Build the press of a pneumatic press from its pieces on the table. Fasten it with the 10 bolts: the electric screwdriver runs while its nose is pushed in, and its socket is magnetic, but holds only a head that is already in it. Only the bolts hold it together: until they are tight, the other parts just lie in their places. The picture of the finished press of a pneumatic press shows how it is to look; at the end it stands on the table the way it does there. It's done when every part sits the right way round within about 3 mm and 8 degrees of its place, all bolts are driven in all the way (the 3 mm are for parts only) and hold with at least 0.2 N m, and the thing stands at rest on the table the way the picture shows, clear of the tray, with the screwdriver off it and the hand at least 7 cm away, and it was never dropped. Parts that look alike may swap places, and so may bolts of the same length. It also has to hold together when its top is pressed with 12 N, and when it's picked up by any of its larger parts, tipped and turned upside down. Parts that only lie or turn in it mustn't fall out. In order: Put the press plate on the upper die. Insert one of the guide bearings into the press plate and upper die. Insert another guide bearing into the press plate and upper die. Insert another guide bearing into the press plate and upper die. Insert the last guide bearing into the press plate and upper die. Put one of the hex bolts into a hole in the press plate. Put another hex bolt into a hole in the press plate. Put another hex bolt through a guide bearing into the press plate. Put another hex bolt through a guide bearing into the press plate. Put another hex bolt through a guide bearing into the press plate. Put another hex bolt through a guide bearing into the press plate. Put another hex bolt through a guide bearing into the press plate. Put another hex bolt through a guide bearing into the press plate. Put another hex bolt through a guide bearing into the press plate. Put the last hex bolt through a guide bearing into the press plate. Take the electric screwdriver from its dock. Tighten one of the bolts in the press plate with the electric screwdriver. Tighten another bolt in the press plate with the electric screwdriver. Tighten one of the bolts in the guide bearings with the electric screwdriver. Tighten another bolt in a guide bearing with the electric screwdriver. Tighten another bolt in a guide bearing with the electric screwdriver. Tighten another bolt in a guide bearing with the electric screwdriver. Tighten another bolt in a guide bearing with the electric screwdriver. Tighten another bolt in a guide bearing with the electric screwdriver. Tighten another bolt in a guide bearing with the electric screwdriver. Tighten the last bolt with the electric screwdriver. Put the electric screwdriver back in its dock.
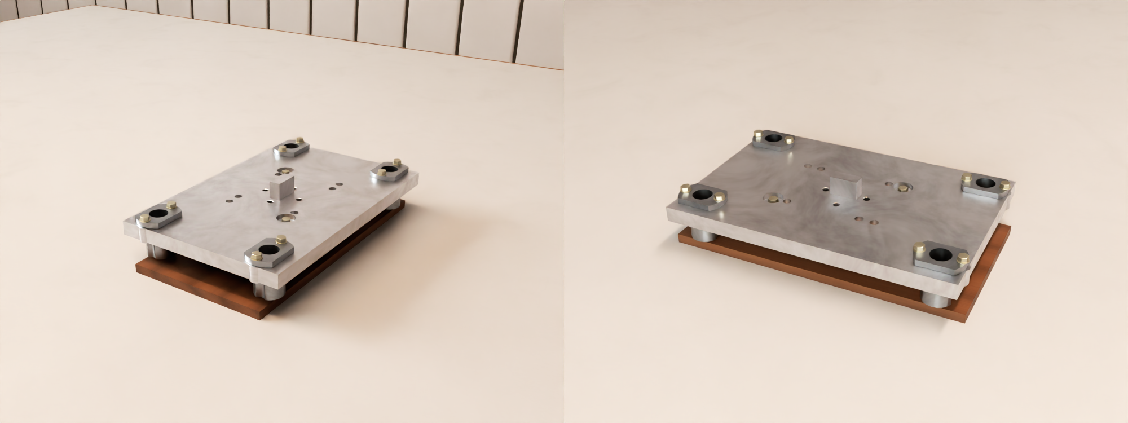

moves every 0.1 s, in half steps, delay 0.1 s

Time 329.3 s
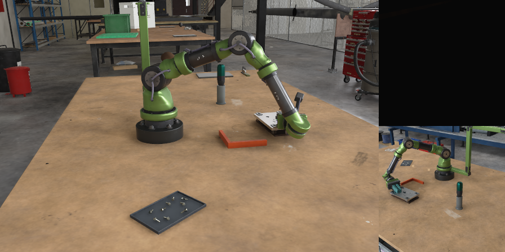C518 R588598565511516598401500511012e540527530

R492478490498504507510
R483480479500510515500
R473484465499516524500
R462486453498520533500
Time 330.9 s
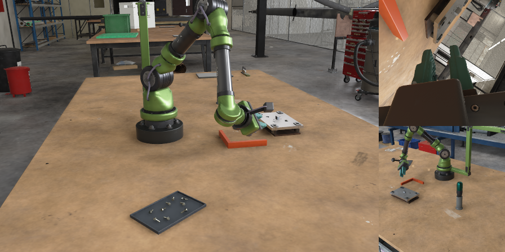C518 R555590523557537573471426560022e515501519

R447502437513540527500
R447502435515542526500
R450502432513542527500
R451502429512540525500
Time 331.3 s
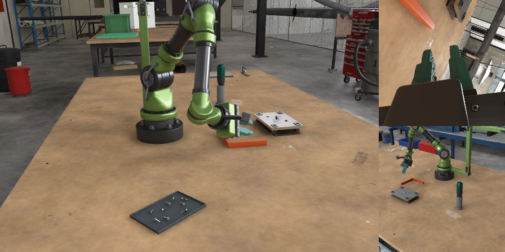C518 R543590509569544557507417555022e508498515

R449504430514540525500
R446504429511540523500e496504491
R444504428511538523500
R443504426511538523500e509512490
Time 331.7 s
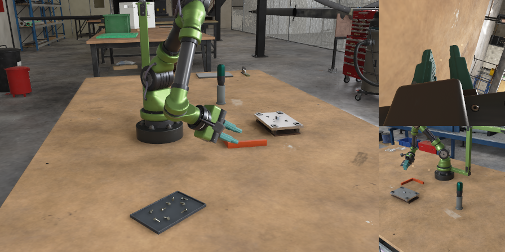C518 R533591495575552541535416542022e504498513

R440504423510538524500
R440504423508534525500e503512486
R437506422508534527500e510520483
R438506425507532528500e517524483
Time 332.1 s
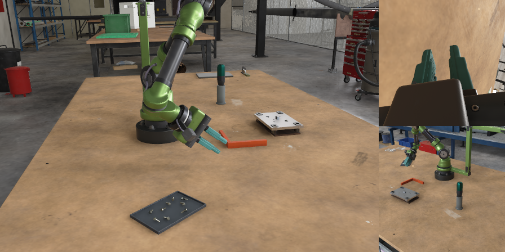C518 R520592478574563524559422522022e505500510

R439506427505530528500
R441508427505528530500
R440510425504528531500
R440512423502526533500
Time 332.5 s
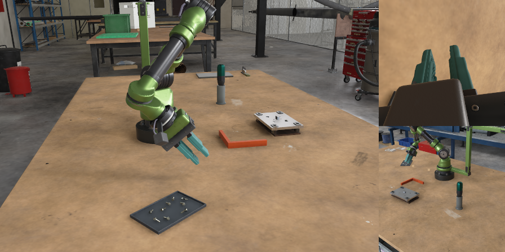C518 R505593459562578510579438500022e507505506

R440512423501524536500
R441516427501522536500
R443520426499520537500
R446520429499518537500
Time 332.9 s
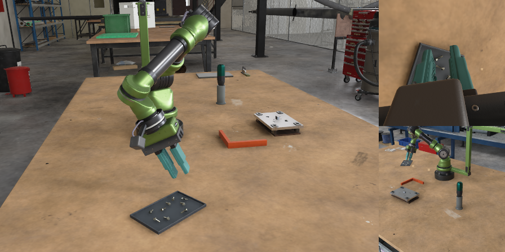C518 R494595445543590503589457485022e508512500

R450516434501516534500e510554470
R455516440499512530500
R463518450499508526500
R471520460500506522500
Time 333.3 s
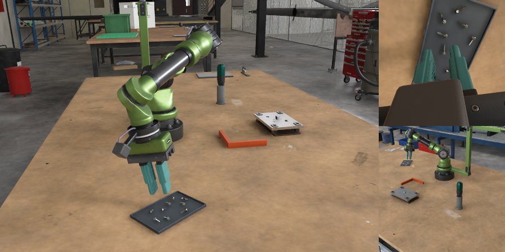C518 R482599429519598499594482472022e510523493

R478520470501502519500e506548483
R484520481501500514500
R491518488501498508500
R495514493500500504500
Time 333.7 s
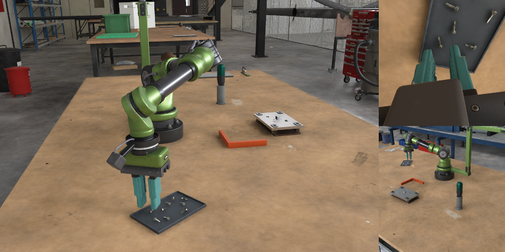C518 R476604421502600500595498469022e510532489

R497512499
R500506500
hold
hold
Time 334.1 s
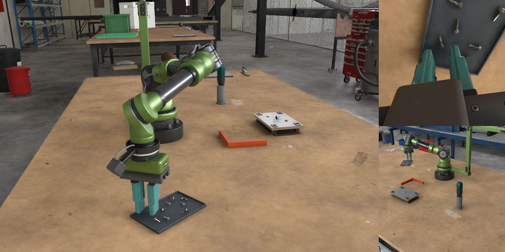C518 R475606420500600500595500469022e510534488

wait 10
R500500500500498500494
R500502500
R500506500500500500500
R500508500500502500504
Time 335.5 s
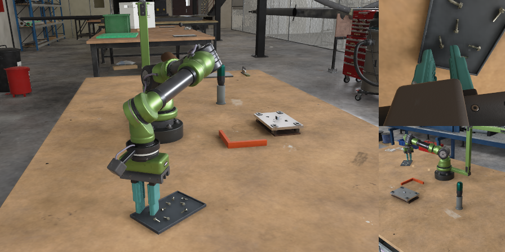C518 R475606420500600500595500470022e510534488

R500508500500500500506
R502510499
R500510500
R500506500
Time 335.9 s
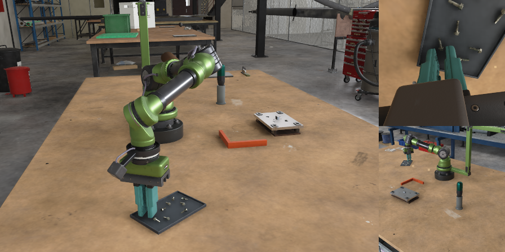C518 R475608420500600500595500470012e510535488

R501504502
hold
R500502500
R499500498500500500496
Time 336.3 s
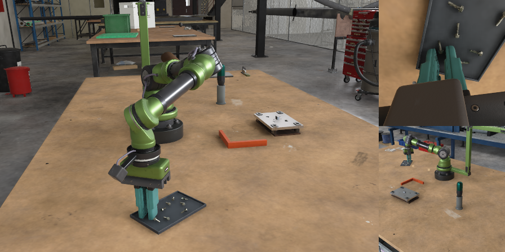C518 R476609420500600500595500470012e510536488

hold
hold
hold
R500500500500500500497
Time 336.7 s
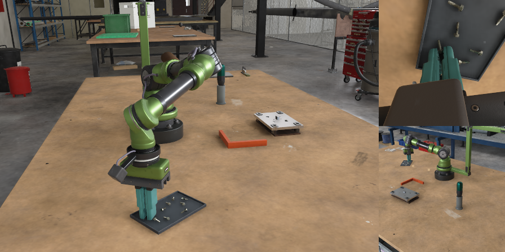C518 R476609420500600500595500470006e510536488

hold
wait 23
R500496500
R500490500
R504480505502498499500
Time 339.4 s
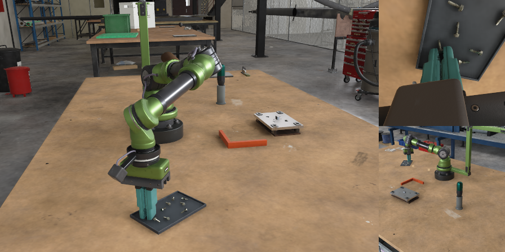C518 R476609420500600500595500470006e510535488

R507472512504494499500
R517470528504486494500
R526472545507478491500e523474525
R537474561510472487500
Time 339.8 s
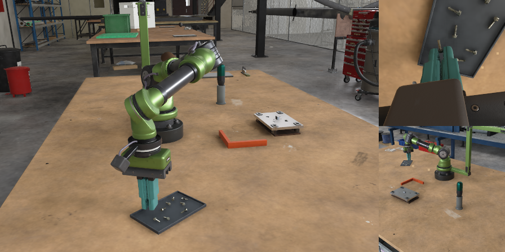C518 R477604423502600502597498475006e511531490

R545476570512466487500
R547478576511464485500
R545480577510462481500
R545484577509462479500
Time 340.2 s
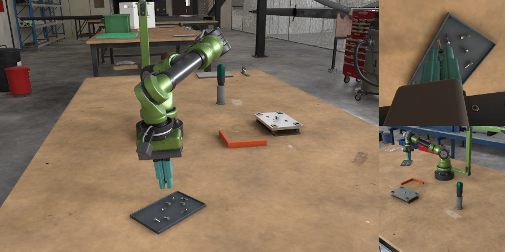C518 R486598438510599510599490499006e517524498

R549488580509464479500
R549488582509464479500
R550486579509462479500
R552486576508464477500
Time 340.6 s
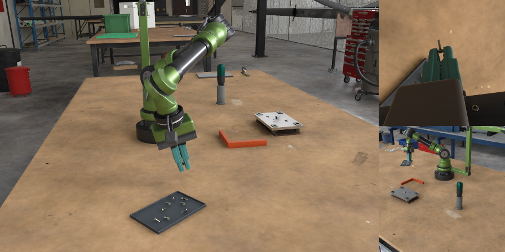C518 R496595456521596521593474525006e520515508

R552488578505464474500e508472542
R552492576505466474500
R549494575503466475500
R549496575502466473500
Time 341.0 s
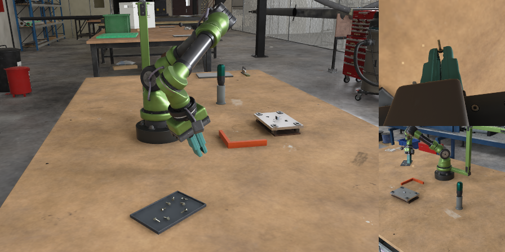C518 R508593473531590531577457547006e522509517

R548494578502468471500
R546492579501468470500
R546492579501468470500e498480539
R549492575499470470500
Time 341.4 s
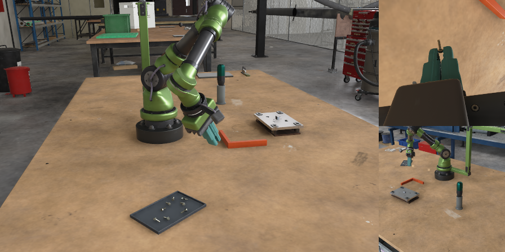C518 R518591490540582541553443563006e521502526

R548494573498472468500
R548496573498472468500
R551498575496474467500
R551498575496474467500
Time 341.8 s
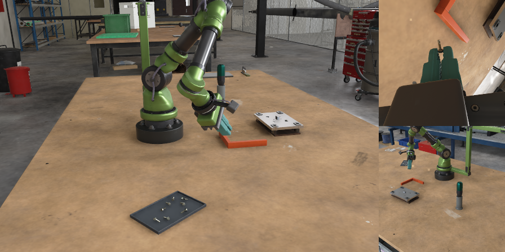C518 R528590506548572550523435573006e520499534

R547496576495474465500e500492528
R547498576495476465500
R548500578495478465500
R548500578494480464500
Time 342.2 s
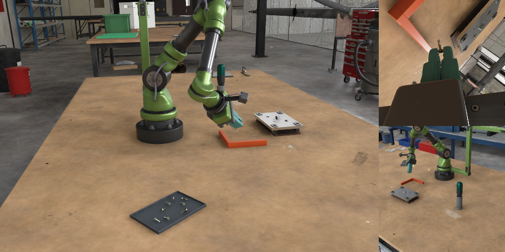C518 R539590523555561557491436577006e520496541

R550498577492480462500
R549498575492480462500
R546500574492482462500
R548502573492484462500e520514524
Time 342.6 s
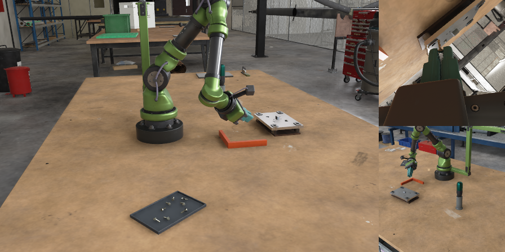C518 R549590538560550562466446577006e520496546

R551504575492486462500
R550506577490486463500
R547508576489488461500
R543508571490490463500
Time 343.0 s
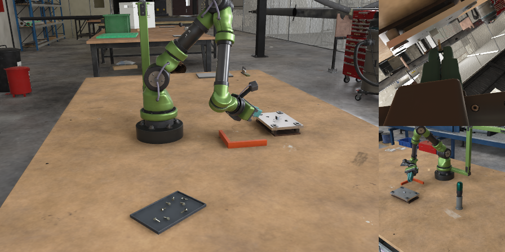C518 R561591557565535568441466574006e525500551

R540508564491492467500
R535508557493492471500
R532508548494494474500
R525508537495496481500
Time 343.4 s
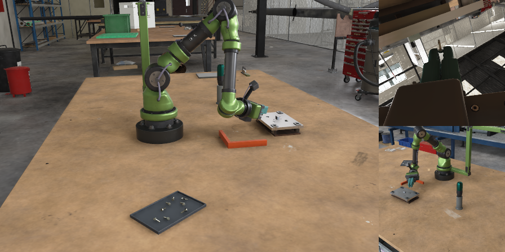C518 R569593572567523570430488571006e530505556

R518508529496498484500
R512510519497498488500
R508512510
R506510504499500498500
